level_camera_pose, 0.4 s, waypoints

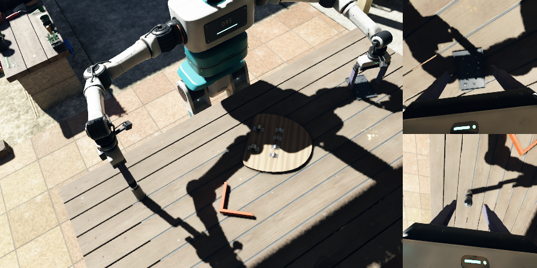R -410 1037 597, 0 100 0, 51 0 -86, 80. L 636 1244 1110, 0 100 0, -99 0 -17, 124. Base. Camera 1287, -10 81 57, 99 12 0
R397759399500600500551500414080 L659811527500600500401500483124 B500500500

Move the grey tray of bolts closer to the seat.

L658817530500600500401500484124
